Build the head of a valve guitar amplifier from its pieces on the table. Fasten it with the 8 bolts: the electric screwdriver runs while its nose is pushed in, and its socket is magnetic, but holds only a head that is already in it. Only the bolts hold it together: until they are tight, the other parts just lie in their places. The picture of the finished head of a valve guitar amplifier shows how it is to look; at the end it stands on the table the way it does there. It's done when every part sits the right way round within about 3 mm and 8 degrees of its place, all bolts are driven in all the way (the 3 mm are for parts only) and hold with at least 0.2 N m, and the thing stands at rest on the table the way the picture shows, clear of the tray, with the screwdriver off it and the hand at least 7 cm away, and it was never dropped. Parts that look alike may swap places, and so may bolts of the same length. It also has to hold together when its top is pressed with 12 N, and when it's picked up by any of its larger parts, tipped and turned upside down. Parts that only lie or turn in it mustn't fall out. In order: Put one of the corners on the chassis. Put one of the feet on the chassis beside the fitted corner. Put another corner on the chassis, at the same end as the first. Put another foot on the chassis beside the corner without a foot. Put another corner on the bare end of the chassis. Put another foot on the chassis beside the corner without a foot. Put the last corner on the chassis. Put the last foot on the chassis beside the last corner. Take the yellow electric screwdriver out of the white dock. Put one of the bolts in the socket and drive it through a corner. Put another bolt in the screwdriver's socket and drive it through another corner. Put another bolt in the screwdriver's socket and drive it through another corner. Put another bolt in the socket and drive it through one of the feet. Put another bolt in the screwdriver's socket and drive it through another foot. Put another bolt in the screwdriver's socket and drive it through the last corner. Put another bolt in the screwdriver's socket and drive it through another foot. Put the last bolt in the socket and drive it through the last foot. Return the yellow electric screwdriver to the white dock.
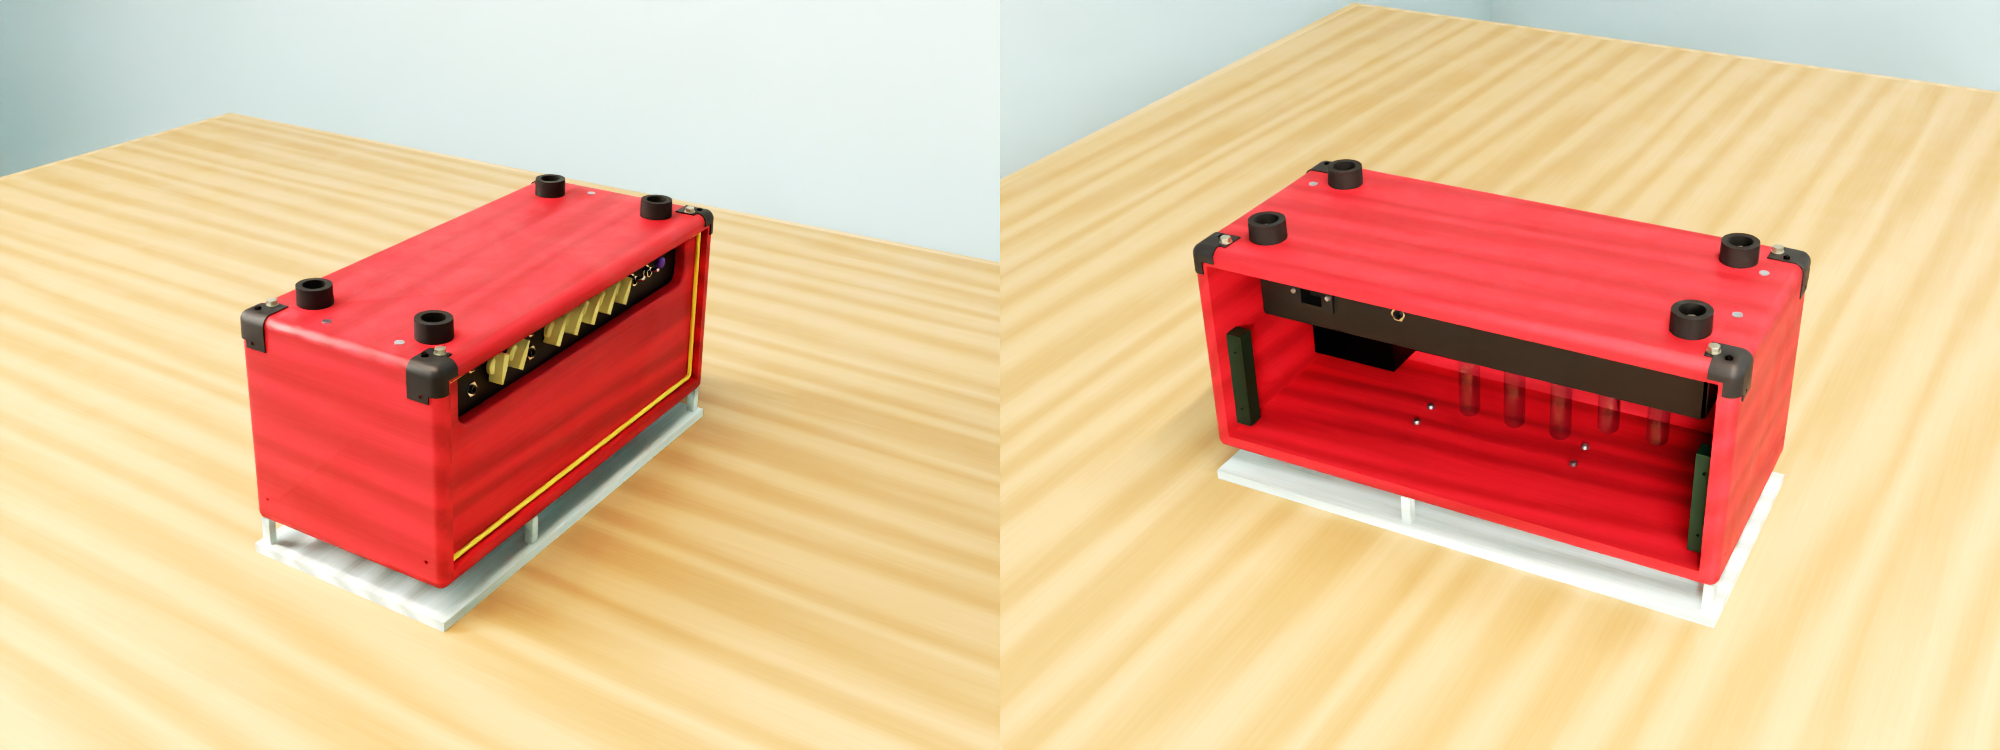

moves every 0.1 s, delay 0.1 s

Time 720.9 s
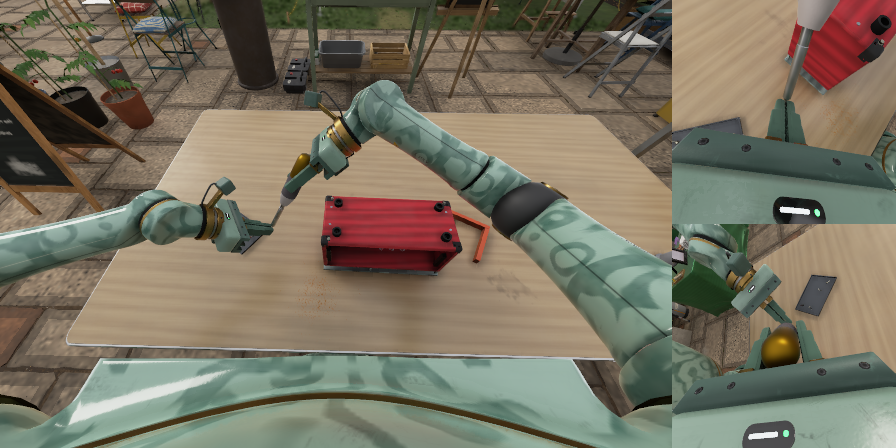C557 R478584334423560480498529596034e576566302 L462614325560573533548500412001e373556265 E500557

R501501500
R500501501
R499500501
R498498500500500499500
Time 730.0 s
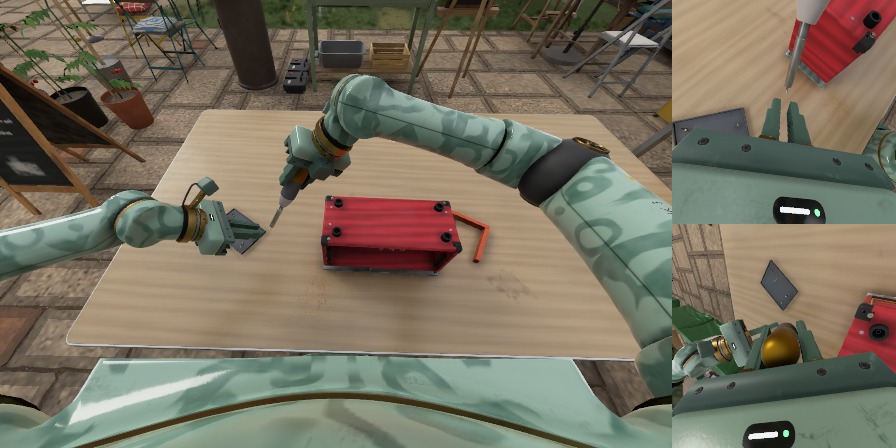C557 R478586336440580506578557526034e579551307 L457611322560573533548500412011e369551260 E500557

R507486493505491497500 L494505504490488499500
R511479489508485495500 L490508508484480499500
R516473485512479493500 L487510513479472498500
R521468481515473491500 L485513515476465498500
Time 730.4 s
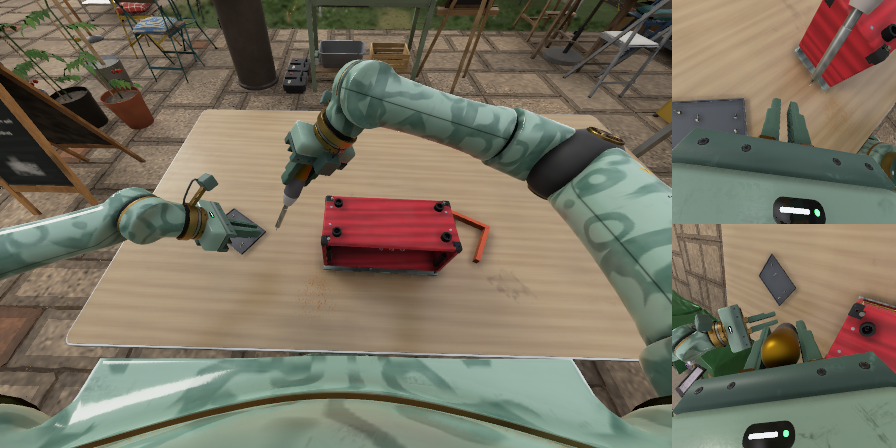C557 R481581334443582504576551541034e580547308 L454613324555577532563487423011e370552261 E500557

R525467478517469490500 L484514516475461499500
R528469477518466489500 L483513515475460499500
R529475477518466488500 L483513515477459499500
R525483479517470489500 L483513515478457499500e511506516
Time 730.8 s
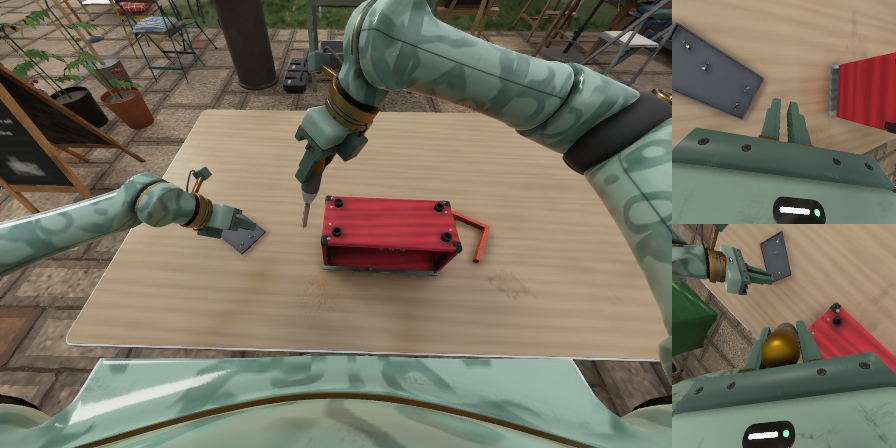C557 R491568325455589503555526580034e585536308 L448619331540587528591466476011e374556266 E500557

R518491483514475492500 L483514514480456500500
R512498488509482494500 L483513514481456501500
R507502493505489496500 L483513514482456502500
R503502498 L483513514484455502500
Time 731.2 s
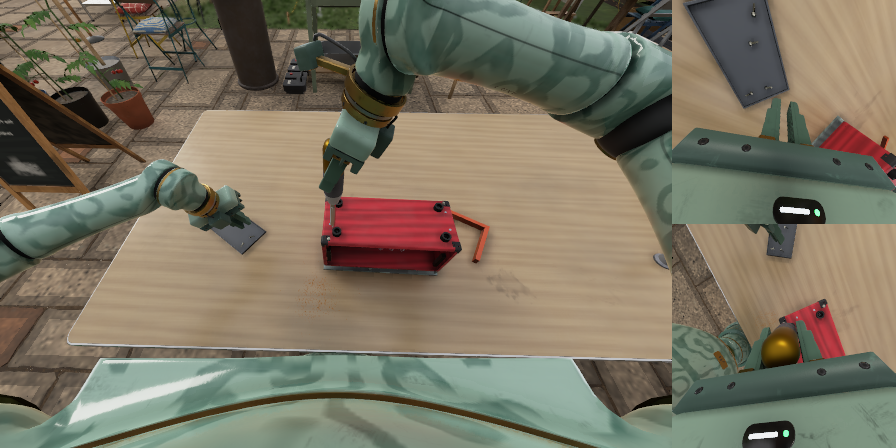C557 R500564318465593507524502597034e589531307 L440626338525595521583468546011e379560273 E500557

R501501499 L484513513486454503500
L484513513487454504500
L484513513488455504500
L485513511490459505500
